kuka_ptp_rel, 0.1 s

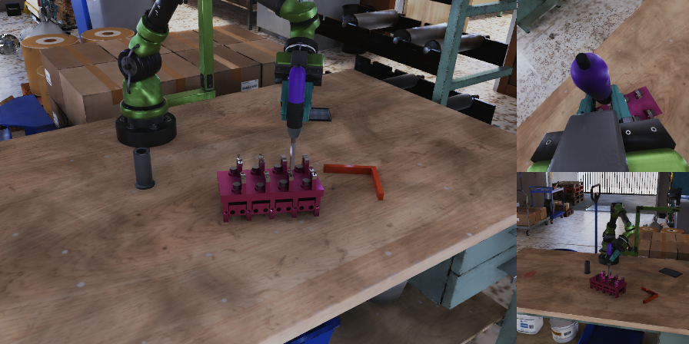R joints -28 29 -2 81 -68 69 70, 546 108 245, 55 -46 -69, -64 -77 0, 31. Camera 1270 -463 631, -72 49 -49, 55 84 2

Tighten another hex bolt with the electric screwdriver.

GRIP(0.0)
